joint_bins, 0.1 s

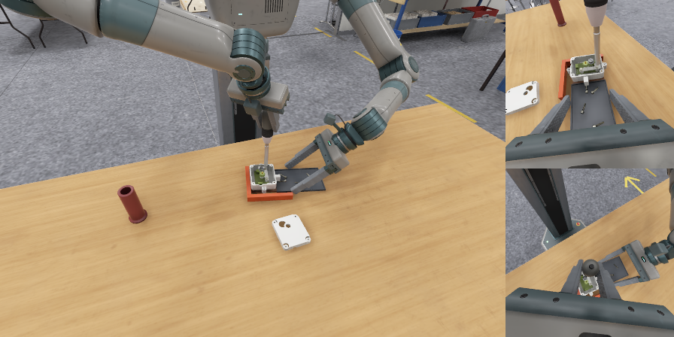R joints 96 37 -114 115 -65 57 108, 441 -82 188, -35 35 -87, 69 72 1, 33. L joints 40 30 -64 96 84 -62 123, 496 -15 18, -17 -69 -71, -97 24 0, 96. Torso joints 756. Base. Camera 994 -313 589, -69 23 -69, 32 95 0

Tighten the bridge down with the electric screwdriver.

128 128 128 128 128 128 128 45 128 128 128 128 128 128 128 171 128 128 128 128
